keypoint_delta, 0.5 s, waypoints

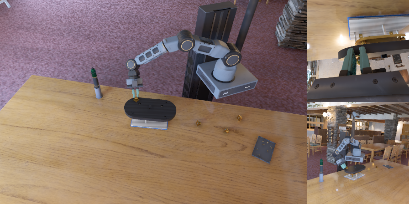R -97 979 965, 9 76 -64, 99 -1 12, 12. Base. Camera 1088, 1 73 68, 100 -1 0

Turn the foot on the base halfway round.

R499488510 B500500500
